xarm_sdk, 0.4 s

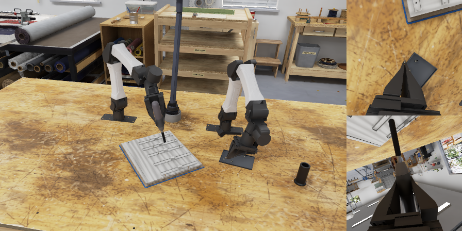R 382 9 198, 84 38 -40, -32 92 21, 31. L 371 313 51, 6 -27 -96, -98 -21 0, 2. Camera 1373 222 798, -86 -14 -49, -17 99 2
right.set_servo_cartesian([382.2, 8.8, 197.6, 152.3, 63.3, 173.9])
right.set_gripper_position(351)
left.set_servo_cartesian([371.1, 313.3, 51.5, -179.8, -16.1, -78.1])
left.set_gripper_position(26)

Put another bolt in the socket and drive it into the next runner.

right.set_servo_cartesian([396.4, 13.9, 212.6, 140.0, 60.0, 145.8])
right.set_gripper_position(301)
left.set_servo_cartesian([404.6, 245.9, 62.4, -174.8, -30.1, -95.2])
left.set_gripper_position(15)
